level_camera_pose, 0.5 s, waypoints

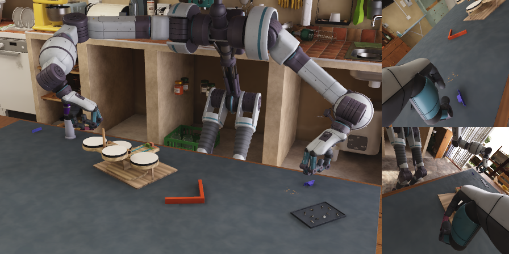R -418 671 1671, -1 100 1, 100 1 -2, 4, tips 24 41 133, 27 76 135, 9 55 83. L 444 728 1402, 0 100 0, 84 0 54, 12, tips 24 -35 134, 26 -81 135, 9 -54 93. Base. Camera 1547, 0 37 93, 100 0 0
R396668668499600501600501498004t500500500i500500500m500500500 L611682601500600500584500554012t500500500i500500500m500500500 B500500500

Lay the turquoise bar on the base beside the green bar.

R441669653500600500583500444001t500501500i500499500 Lm500500499
